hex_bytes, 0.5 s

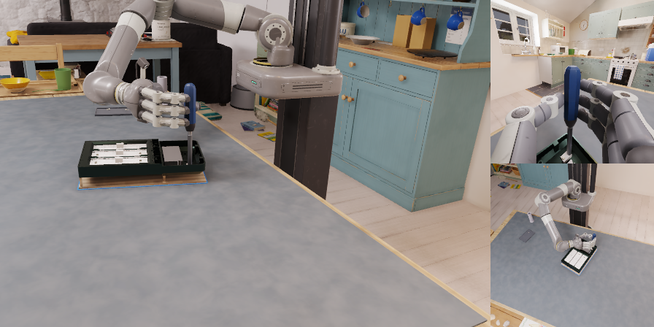R -132 300 1095, 88 3 -47, -47 1 -88, 21, tips 0 -25 176, 30 19 178, 0 20 178, -30 20 177. Base. Camera 490, 2 37 93, 100 -5 0

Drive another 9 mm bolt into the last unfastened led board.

9888007FC800800800F62800800800800800800800800800800800800800800800
